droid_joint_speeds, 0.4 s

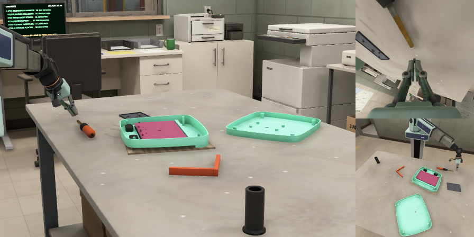R joints -64 76 126 126 -28 -50 5, 474 669 48, 52 25 -82, -83 37 -41, 2. Torso joints 675. Base. Camera 56 -1239 473, 40 89 -23, 91 -41 -1

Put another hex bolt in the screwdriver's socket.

[0.03, -0.11, -0.020, -0.020, -0.08, 0.38, -0.40, 1.00, 0.000, 0.000, 0.000, 0.000]
